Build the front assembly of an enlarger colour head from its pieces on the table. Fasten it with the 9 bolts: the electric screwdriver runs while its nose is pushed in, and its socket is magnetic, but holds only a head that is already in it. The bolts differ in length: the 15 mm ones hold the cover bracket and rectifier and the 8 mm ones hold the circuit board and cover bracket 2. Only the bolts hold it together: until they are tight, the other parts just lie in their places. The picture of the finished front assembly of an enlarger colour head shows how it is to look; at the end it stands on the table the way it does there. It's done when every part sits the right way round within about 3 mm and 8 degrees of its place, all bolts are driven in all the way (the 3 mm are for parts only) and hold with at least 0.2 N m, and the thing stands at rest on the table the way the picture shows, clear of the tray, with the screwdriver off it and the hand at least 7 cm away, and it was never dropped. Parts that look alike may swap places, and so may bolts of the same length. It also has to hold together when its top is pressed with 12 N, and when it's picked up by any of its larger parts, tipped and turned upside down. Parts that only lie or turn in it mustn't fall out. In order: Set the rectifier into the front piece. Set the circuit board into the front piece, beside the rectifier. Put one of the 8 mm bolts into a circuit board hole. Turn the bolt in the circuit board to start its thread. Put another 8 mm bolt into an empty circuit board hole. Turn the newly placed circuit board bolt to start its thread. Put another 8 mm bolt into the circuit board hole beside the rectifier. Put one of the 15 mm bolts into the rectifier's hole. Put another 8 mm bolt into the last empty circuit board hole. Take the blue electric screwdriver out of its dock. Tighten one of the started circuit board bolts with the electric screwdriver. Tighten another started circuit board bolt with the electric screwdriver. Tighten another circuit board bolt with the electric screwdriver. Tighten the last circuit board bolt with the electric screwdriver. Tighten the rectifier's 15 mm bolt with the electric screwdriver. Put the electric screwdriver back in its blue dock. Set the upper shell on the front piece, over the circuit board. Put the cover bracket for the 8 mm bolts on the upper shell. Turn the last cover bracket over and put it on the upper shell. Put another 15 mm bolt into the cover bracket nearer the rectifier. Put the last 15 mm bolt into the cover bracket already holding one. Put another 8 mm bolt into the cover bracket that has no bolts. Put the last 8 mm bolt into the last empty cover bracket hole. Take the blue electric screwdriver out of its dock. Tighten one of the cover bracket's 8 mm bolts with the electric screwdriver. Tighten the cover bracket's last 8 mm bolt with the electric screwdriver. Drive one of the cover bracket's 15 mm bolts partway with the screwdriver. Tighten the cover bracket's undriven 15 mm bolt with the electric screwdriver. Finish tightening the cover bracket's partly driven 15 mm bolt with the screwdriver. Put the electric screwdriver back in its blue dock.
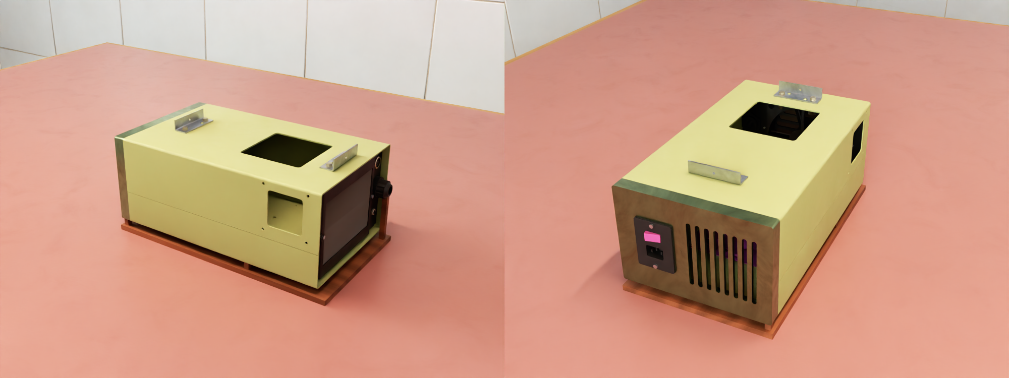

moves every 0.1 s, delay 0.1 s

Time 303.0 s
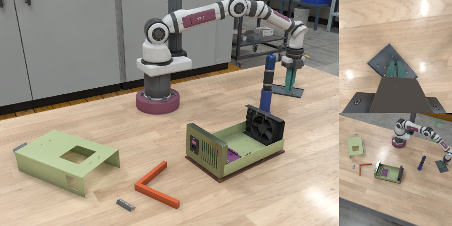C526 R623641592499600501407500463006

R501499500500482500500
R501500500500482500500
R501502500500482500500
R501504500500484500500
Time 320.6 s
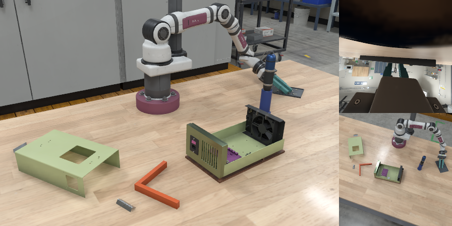C526 R625643593562539432574499567015

R500502499
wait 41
R500501500
R500496499
R500489498
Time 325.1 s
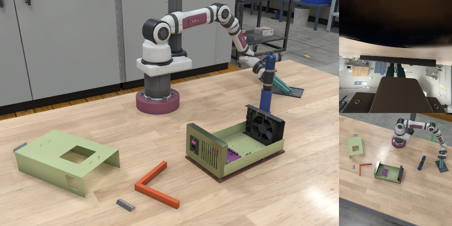C526 R625643592562539432574500567006

R499482493502502500500
R498480487504506501500
R497484476507511502500
R497490468510514502500
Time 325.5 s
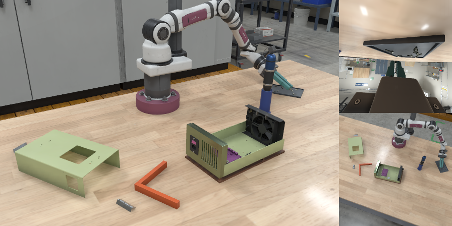C526 R624636589558543431577498564006

R496494463511515502500
R495495462511516502500
R495495462511516502500
R495494463511516501500
